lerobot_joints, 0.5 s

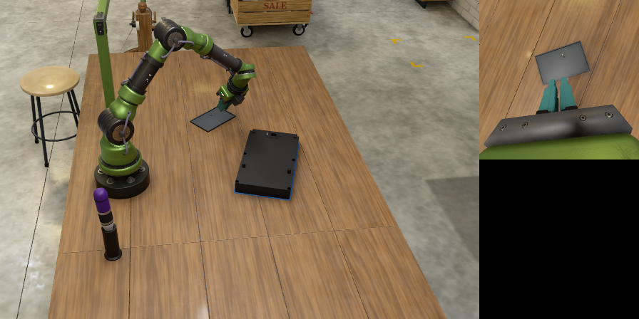R joints -23 32 -1 98 -123 -72 -101, 351 265 859, -27 45 -85, 85 52 0, 10. Camera 143 -1389 1902, 13 78 -61, 99 -14 3
{"j1.pos": -23.3, "j2.pos": 32.3, "j3.pos": -1.4, "j4.pos": 97.7, "j5.pos": -123.0, "j6.pos": -72.4, "j7.pos": -100.5, "grip.pos": 11}

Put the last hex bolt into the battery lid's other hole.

{"j1.pos": -23.5, "j2.pos": 52.9, "j3.pos": 6.9, "j4.pos": 71.4, "j5.pos": -121.2, "j6.pos": -94.9, "j7.pos": -101.8, "grip.pos": 11}
